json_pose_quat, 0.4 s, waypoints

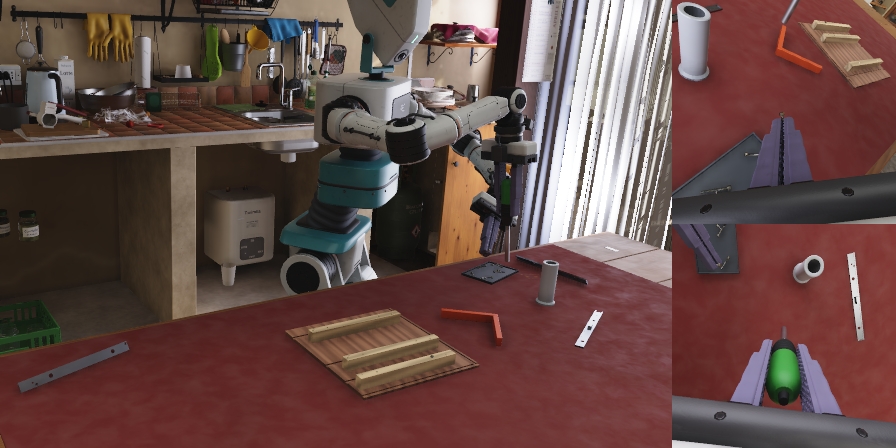R 478 -232 250, 11 -1 -99, 83 -54 9, 30. L 423 -63 85, 0 -83 -55, -80 -33 51, 2. Base. Camera 589 -1949 702, -29 91 -29, 95 31 5
{"right": {"position": [0.478, -0.232, 0.250], "rotation": [0.028, 0.877, 0.477, 0.047], "gripper": 0.030}, "left": {"position": [0.423, -0.063, 0.085], "rotation": [0.425, 0.789, -0.391, 0.211], "gripper": 0.002}, "base": [0.000, 0.000, 0.000]}

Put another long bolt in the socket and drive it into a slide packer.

{"right": {"position": [0.463, -0.172, 0.270], "rotation": [0.012, 0.840, 0.541, 0.032], "gripper": 0.000}, "left": {"position": [0.425, -0.072, 0.090], "rotation": [0.464, 0.700, -0.450, 0.304], "gripper": 0.004}}
